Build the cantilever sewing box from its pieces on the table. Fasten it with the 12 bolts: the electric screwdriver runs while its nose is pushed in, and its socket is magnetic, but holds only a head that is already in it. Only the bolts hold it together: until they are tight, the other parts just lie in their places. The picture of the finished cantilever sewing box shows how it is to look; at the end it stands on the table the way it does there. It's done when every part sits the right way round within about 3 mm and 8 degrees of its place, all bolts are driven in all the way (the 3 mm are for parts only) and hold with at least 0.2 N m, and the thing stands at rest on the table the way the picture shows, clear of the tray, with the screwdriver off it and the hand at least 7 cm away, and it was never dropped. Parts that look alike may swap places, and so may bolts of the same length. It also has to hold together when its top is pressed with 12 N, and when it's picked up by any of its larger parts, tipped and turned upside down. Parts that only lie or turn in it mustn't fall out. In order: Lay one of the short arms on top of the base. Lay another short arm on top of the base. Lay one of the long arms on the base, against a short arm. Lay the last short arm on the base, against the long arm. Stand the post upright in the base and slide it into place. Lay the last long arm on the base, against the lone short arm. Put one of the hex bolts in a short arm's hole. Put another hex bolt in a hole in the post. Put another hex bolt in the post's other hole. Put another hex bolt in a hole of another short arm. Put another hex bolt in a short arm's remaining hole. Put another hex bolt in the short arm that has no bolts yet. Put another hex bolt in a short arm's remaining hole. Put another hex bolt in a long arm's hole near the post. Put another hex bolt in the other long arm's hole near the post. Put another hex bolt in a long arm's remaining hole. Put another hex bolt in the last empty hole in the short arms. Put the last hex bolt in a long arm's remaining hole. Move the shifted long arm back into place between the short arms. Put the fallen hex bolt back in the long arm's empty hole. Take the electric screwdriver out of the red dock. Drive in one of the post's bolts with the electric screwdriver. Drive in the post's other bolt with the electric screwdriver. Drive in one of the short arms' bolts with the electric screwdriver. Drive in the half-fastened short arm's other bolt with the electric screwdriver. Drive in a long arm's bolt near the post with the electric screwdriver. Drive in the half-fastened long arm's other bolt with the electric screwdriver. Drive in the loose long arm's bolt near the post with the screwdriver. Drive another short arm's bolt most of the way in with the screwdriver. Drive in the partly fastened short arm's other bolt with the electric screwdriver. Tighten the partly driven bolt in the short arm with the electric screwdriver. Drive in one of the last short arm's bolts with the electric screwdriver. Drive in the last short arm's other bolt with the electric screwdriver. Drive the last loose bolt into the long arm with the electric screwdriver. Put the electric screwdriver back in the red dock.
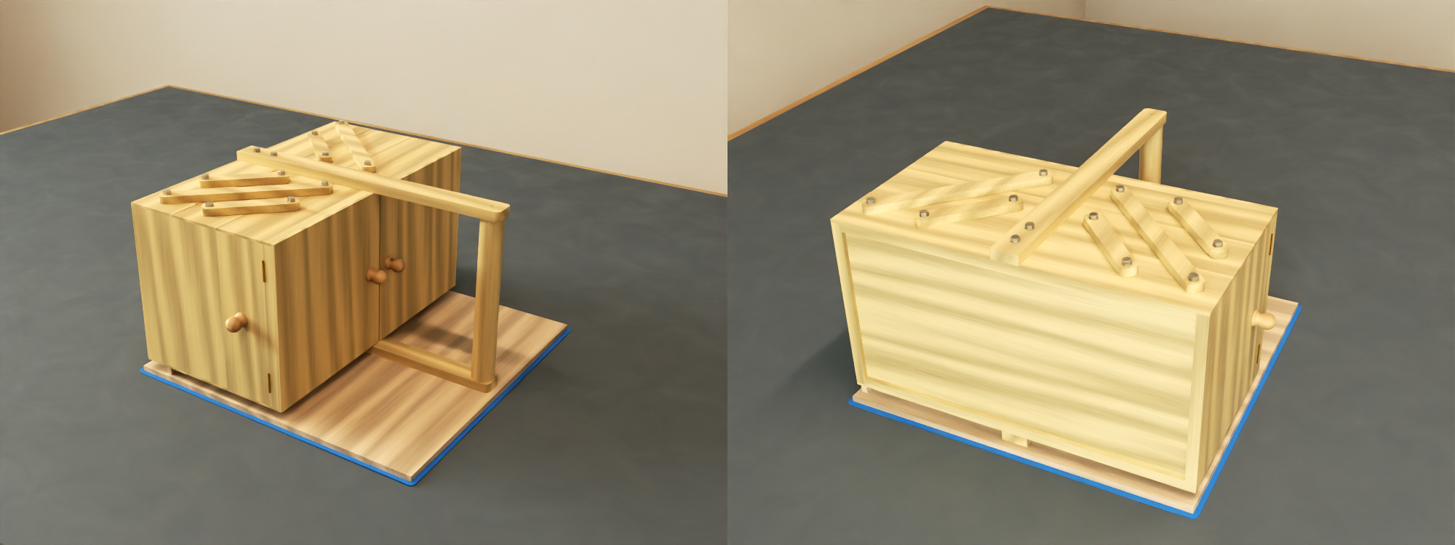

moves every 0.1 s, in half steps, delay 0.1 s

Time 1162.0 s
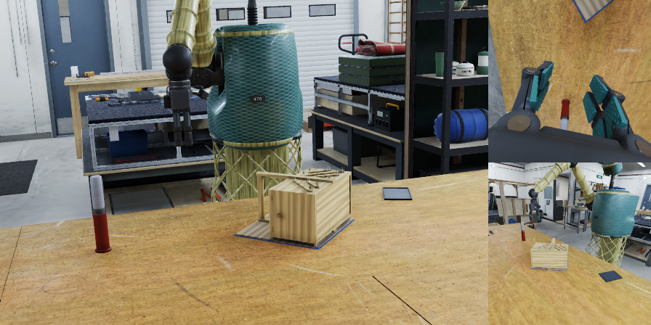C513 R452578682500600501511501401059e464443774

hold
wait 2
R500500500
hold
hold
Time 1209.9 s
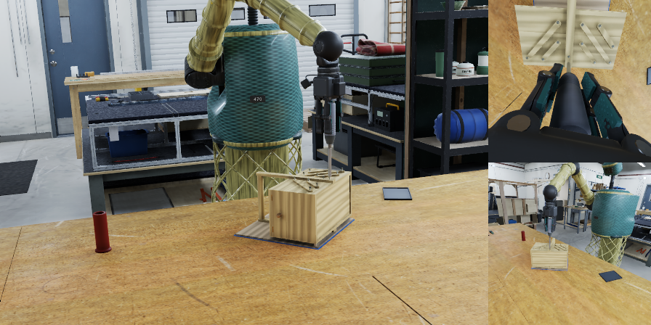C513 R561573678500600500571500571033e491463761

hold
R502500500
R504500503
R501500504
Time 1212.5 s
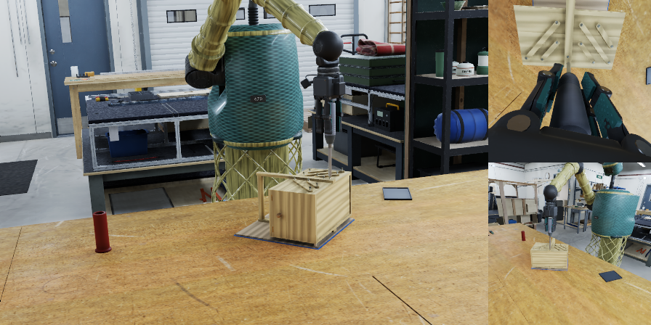C513 R561573679500600500571500571033e498461766

R498500502
R499500504
R498500502
R496500497
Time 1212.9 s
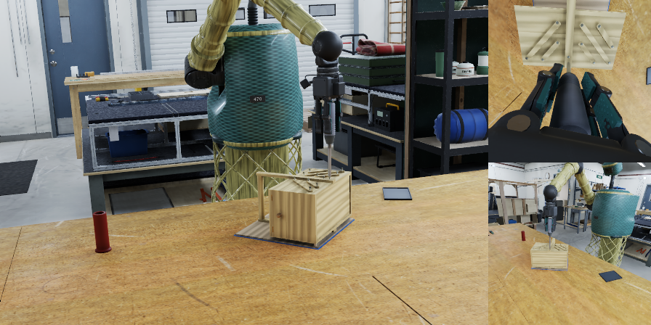C513 R561573679500600500571500571033e498461766

R499500496
hold
R504500499
R504500499
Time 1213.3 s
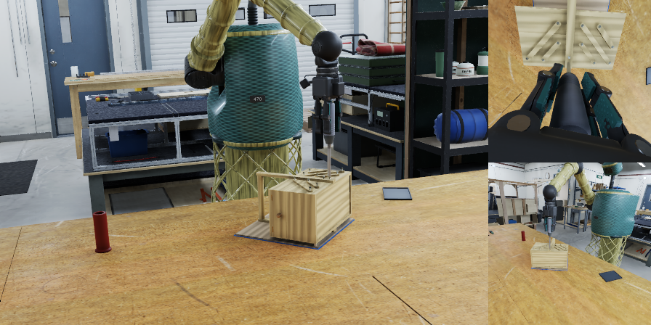C513 R560573678500600501571500571033e497461765

R504500501
hold
R504500503
R501500504
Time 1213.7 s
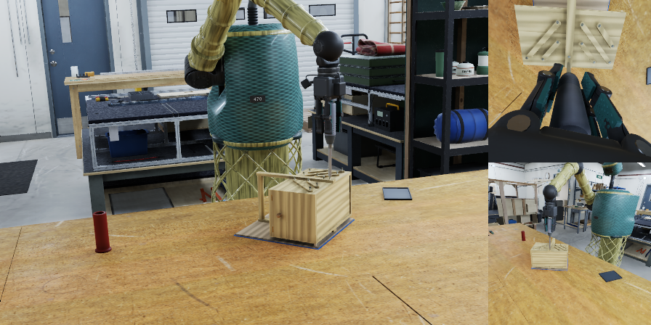C513 R561573678500600500571500571033e498461765

hold
R499498504
R497498504
R497500504
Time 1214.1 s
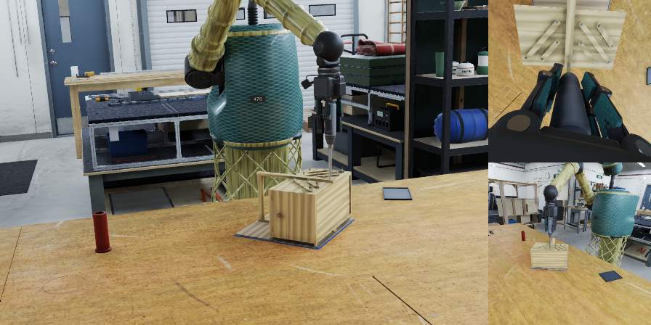C513 R561574679500600500571500571033e498461766

R496500501
R496500499
R498500498
R498500498
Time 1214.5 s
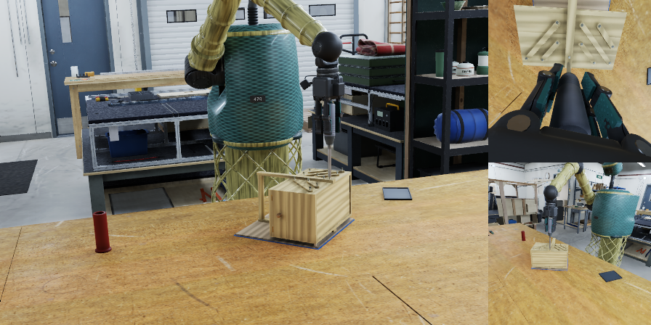C513 R560574679500600500571500571033e497461766

R500500498
hold
R502500500
hold
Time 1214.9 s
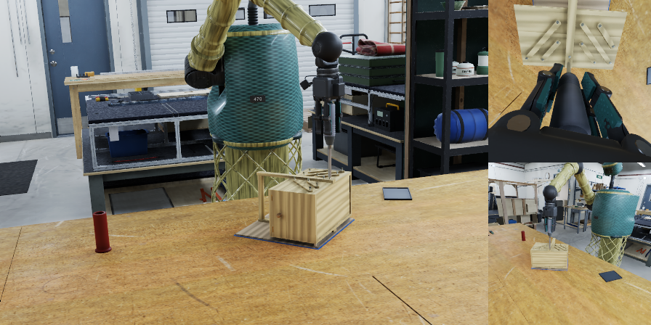C513 R561574678500600500571500571033e497461765

hold
R502500502
hold
R500500502
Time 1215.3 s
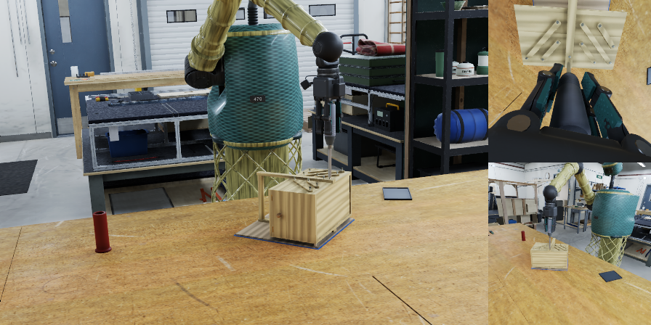C513 R561574678500600500571500571033e498461765

hold
hold
hold
hold
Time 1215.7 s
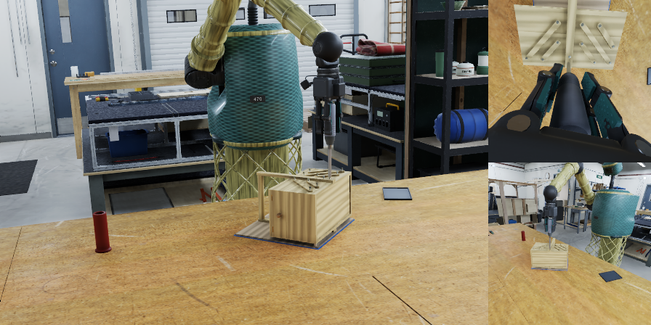C513 R561574679500600500571500571033e498461766

hold
hold
Re523498511
hold
hold
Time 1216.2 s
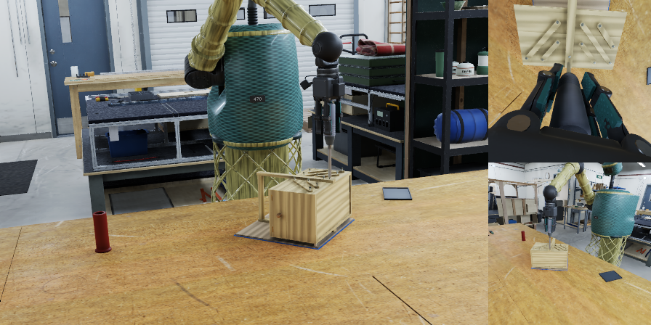C513 R561574679500600500571500571033e499461767

hold
hold
hold
R500504500
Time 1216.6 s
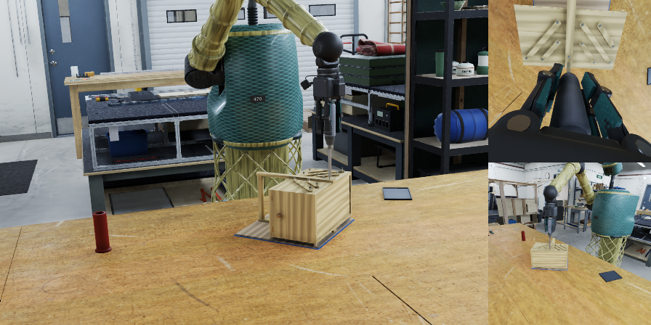C513 R561574679500600500571500571033e501461767

R500506500
R500506500
R500506502
R500508502
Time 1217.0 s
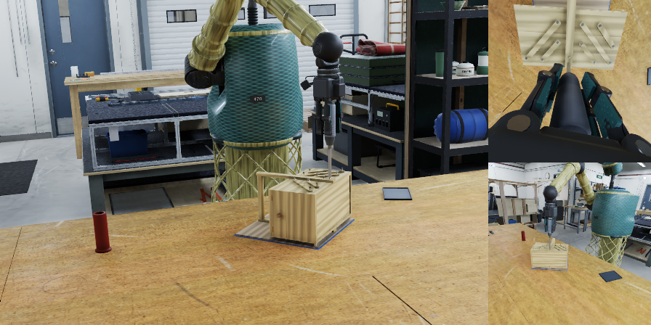C513 R561574679500600500571500571033e501461767

hold
hold
R500508500
hold
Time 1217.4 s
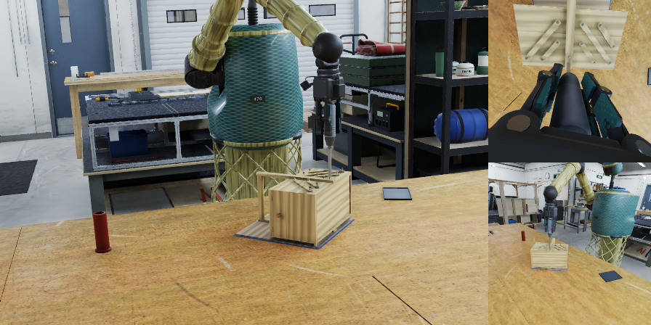C513 R561574679500600500571500571033e501461767

hold
R500508500
hold
hold
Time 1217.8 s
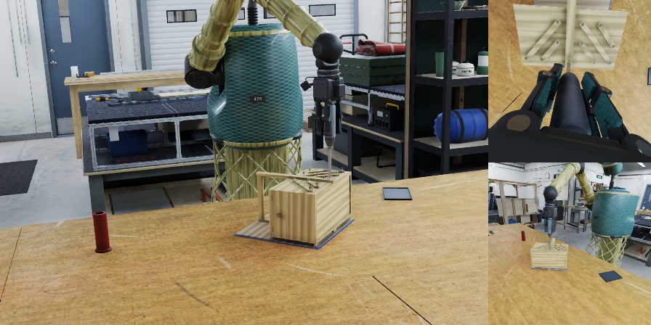C513 R561575679500600500571500571033e501461767

R500508502
hold
R500508500
R500508500
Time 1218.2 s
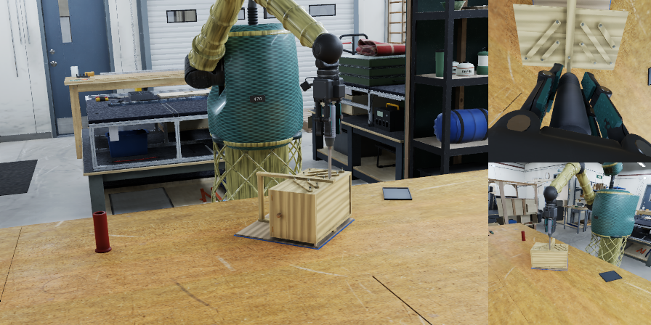C513 R561575679500600499571501571033e501461767

hold
hold
R500508502
R500510500
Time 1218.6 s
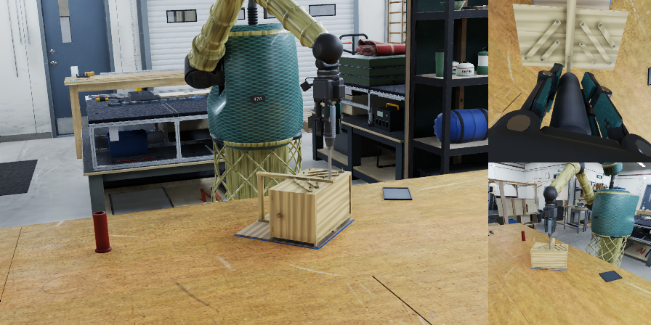C513 R561575679500600500571500571033e501461767

hold
R500508500
hold
R500508502
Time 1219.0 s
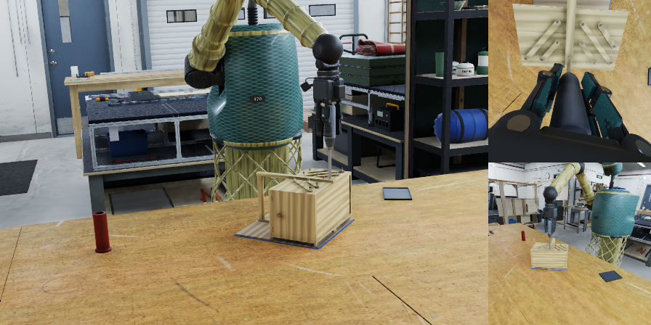C513 R561575678500600500571500571033e501461767

hold
R500510500
hold
hold
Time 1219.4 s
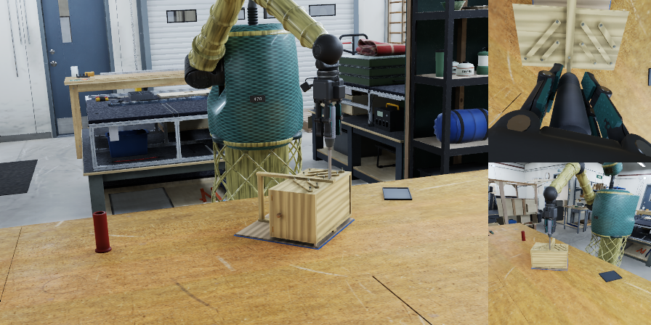C513 R561576679500600500571500571033e501461767

hold
hold
hold
R500510502
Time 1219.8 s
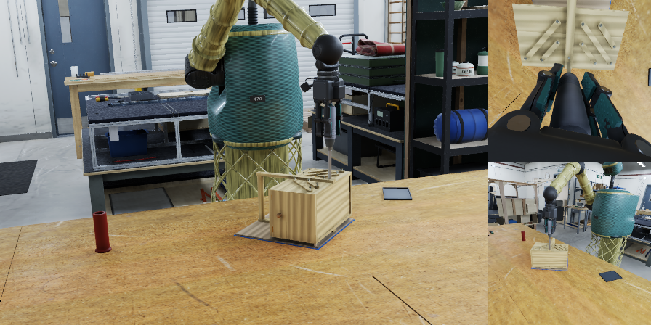C513 R561576679500600500571500571033e501461767

hold
hold
hold
hold
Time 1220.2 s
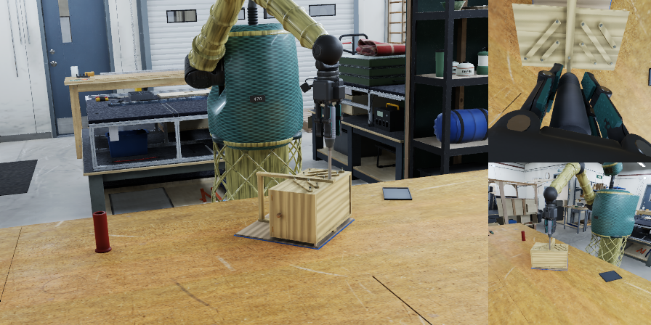C513 R561576679500600499571500571033e501461767

R500510500
hold
hold
hold
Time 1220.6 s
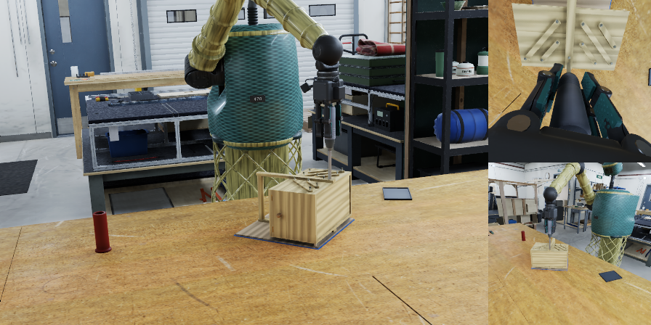C513 R561576679500600500571500571033e501462766

hold
hold
hold
hold
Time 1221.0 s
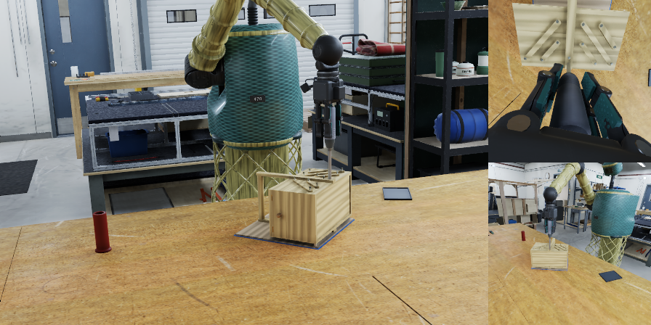C513 R561576679500600500570500571033e501462766

hold
hold
hold
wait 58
R502506502e491506491
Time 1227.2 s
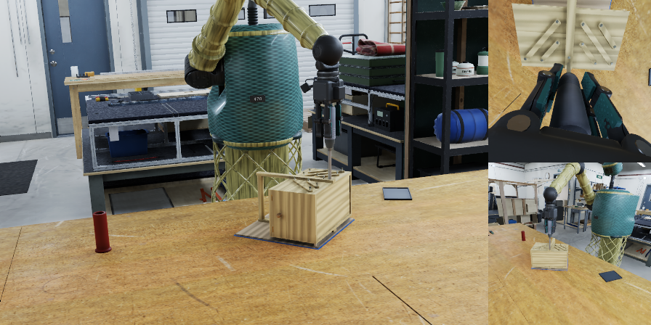C513 R561576679500600500571500571033e501462767

R502502502
R500494500e479502489
R498488502
R494488501e481496493
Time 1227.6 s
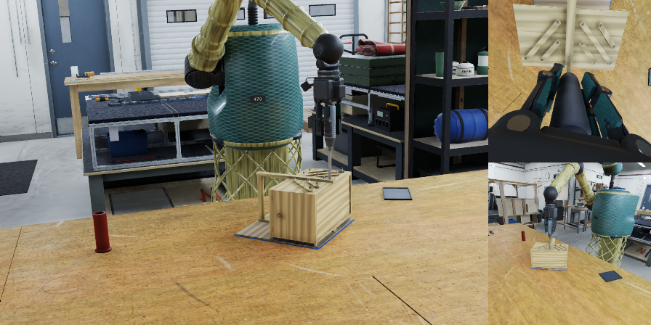C513 R561575679499600500571501571033e499462766

R492484503
R490486503
R492494503
hold
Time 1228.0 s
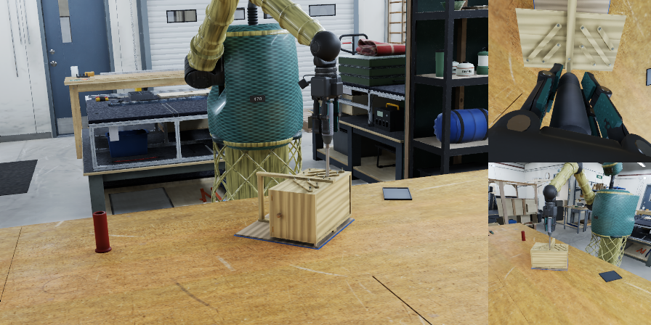C513 R559573679500600500571500571033e496460765

hold
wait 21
R498496502
R495494505
R493492507
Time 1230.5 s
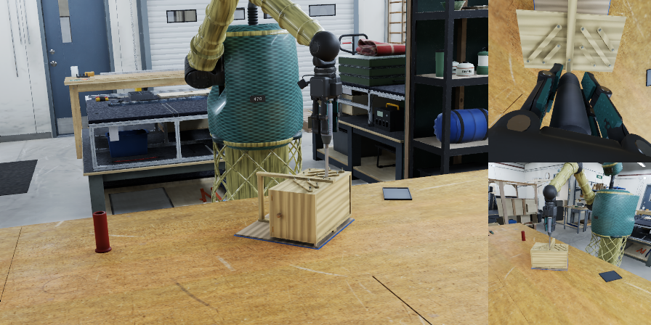C513 R558573679500600500571500571033e495460765

R493494509
R493496507
R497498506
R500498502
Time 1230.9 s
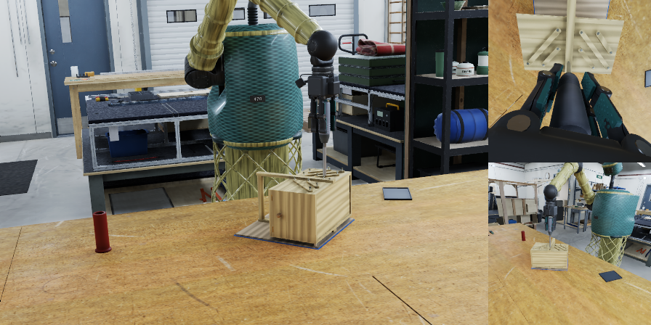C513 R557573681500600500571500571033e494458766

hold
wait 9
R498498502
hold
hold
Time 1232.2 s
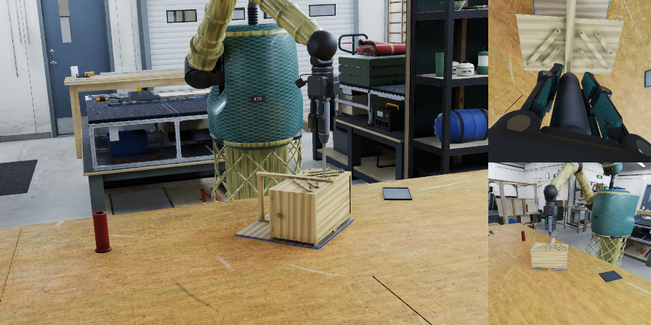C513 R557573681500600500571500571033e494458766

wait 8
R500498500
R500500500
R500502500
hold
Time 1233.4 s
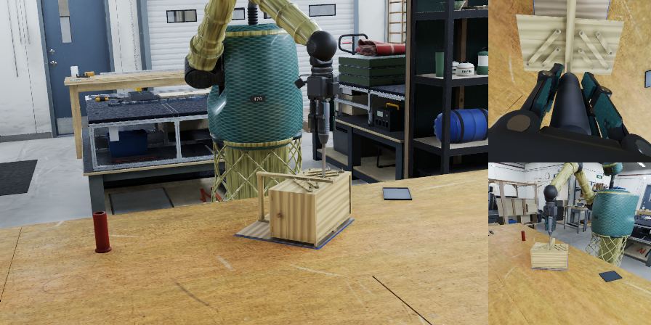C513 R557573681500600500571500571033e494458766

R500500500
R500500500
R502500500
R502500502
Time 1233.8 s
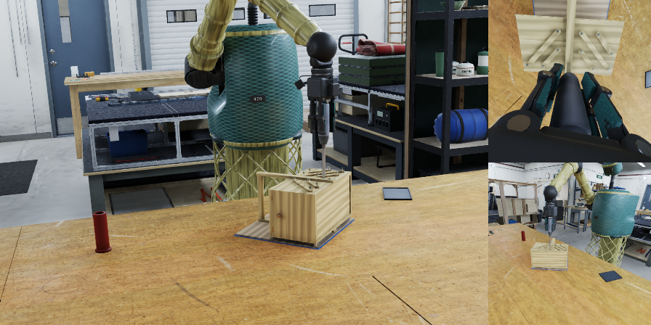C513 R557574681500600501571500571033e494459766

hold
R499502504
hold
R498500502
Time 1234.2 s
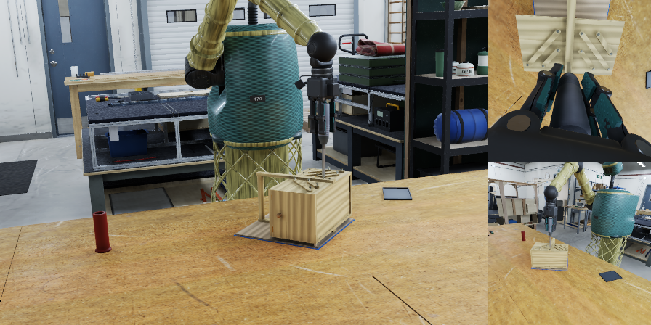C513 R557574681500600500571500571033e495458766

R496500499
R498502498
hold
R500500498
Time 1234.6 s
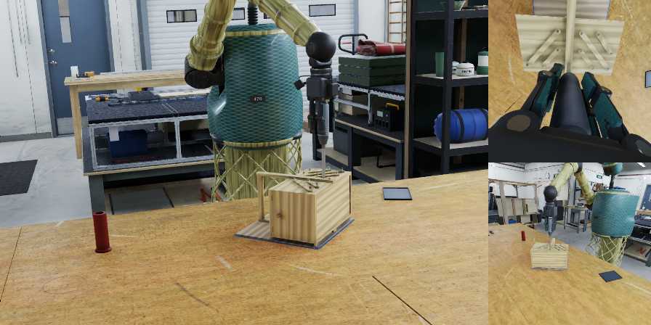C513 R556574681500600500571500571033e494458766

R502500498
hold
R502500500
R500500502
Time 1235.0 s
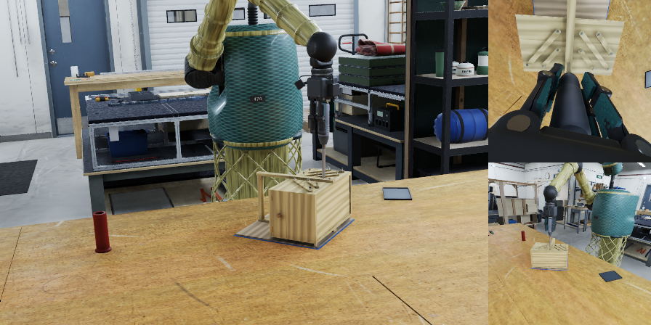C513 R557574681500600501571500571033e494459766

hold
hold
hold
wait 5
Re522496513
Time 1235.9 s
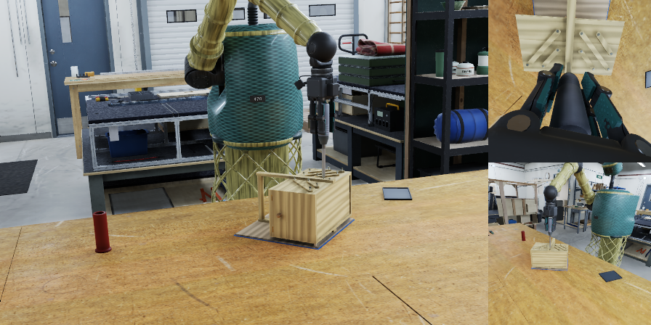C513 R557574681500600500571500571033e494458766

hold
hold
hold
hold
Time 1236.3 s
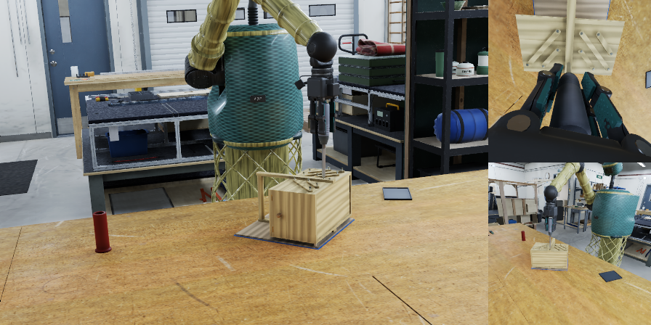C513 R557574681499600500571500571033e497458768

R498504500
R500506500
hold
R500508500
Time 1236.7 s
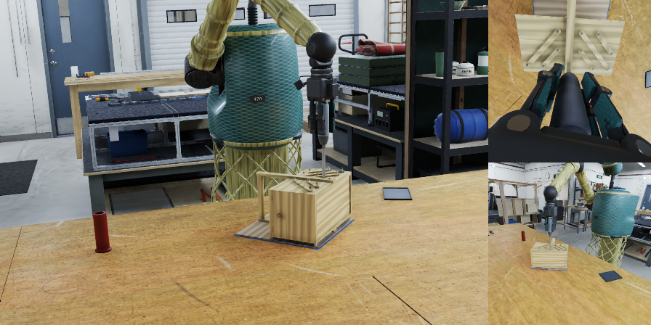C513 R556574681500600500571500571033e497458768

hold
hold
R500506500
R502508500
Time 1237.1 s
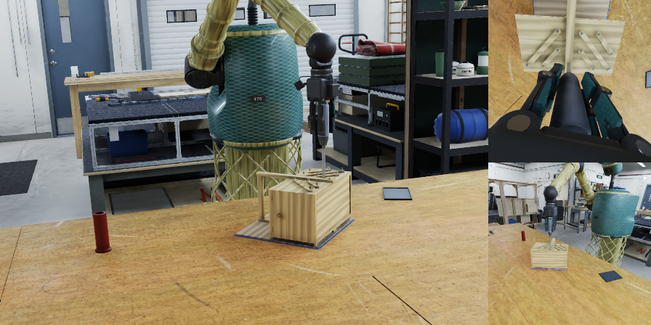C513 R556574681500600500571500571033e497458768

hold
R500508500
hold
R500508500
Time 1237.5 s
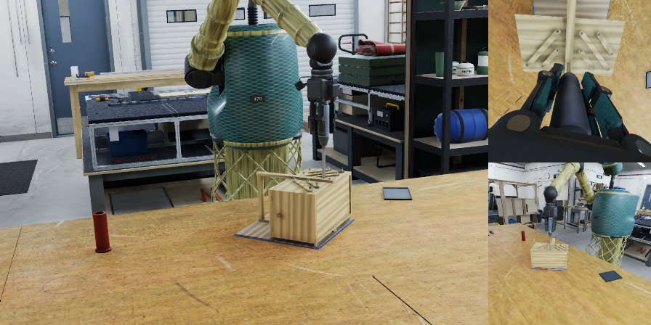C513 R557575681500600500571500571033e497458768

R500508500
hold
R500508500
hold
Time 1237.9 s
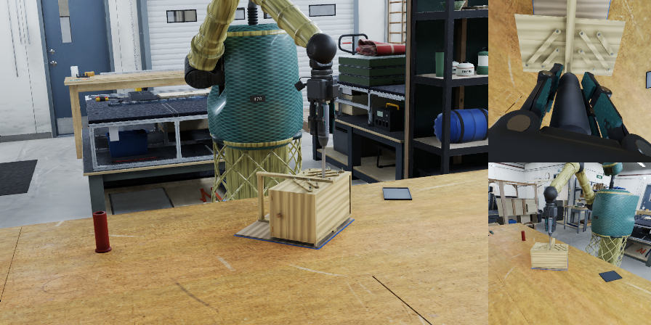C513 R557575681500600500571500571033e497458767

R500510500
hold
hold
hold
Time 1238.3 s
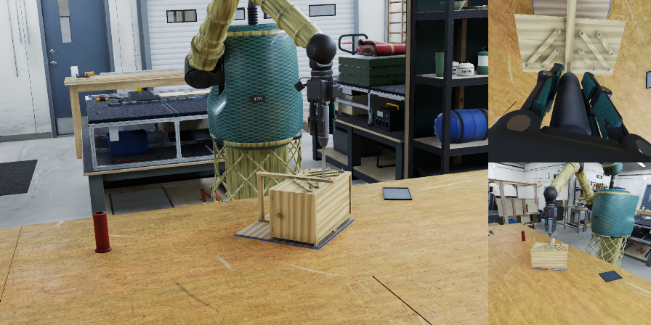C513 R556575681500600500571500571033e497459767

hold
hold
R500508500
R500510500
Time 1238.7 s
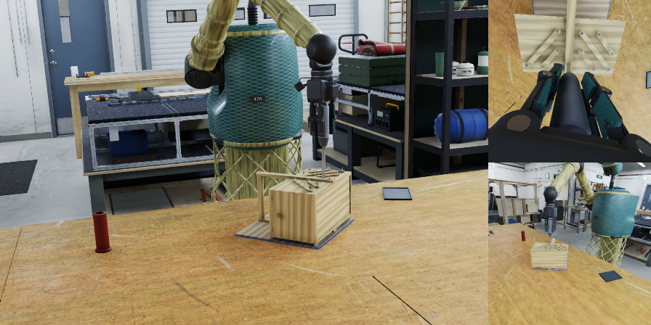C513 R556575681500600500571500571033e497459767

hold
hold
hold
hold
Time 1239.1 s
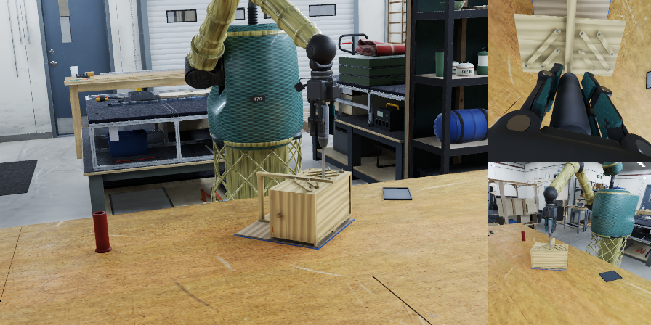C513 R556576681500600500571500571033e497459767

hold
hold
R500510500
hold
